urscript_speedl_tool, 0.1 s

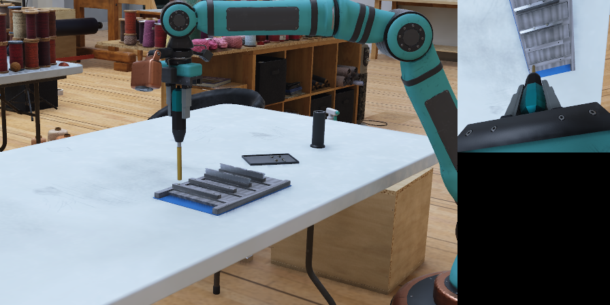R -112 364 1794, 1 100 0, 80 -1 -61, 34. Base. Camera 572, 1 25 97, 100 -2 0

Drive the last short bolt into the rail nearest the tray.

speedl(in_tool([0.000, 0.000, 0.000, 0.00, 0.00, 0.00]), a=5)
rq_move(254)
set_base([0.000, 0.000, 0.00])
